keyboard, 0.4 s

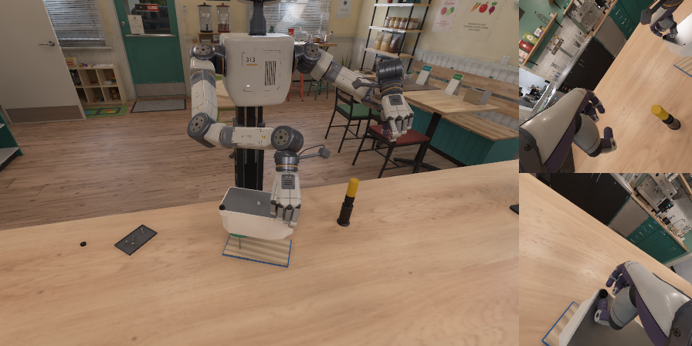R 94 496 523, -1 100 0, -2 0 -100, 14, tips 17 26 107, 17 68 108, 6 43 74, -10 40 66, -21 39 60. L 419 348 742, 14 98 -13, 12 12 99, 17, tips 17 -24 107, 17 -69 108, 7 -44 74, -10 -40 66, -21 -39 59. Base. Camera 687, 1 55 84, 100 -2 0

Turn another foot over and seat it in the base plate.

L> d44 f26 w25 i3 q4 j4
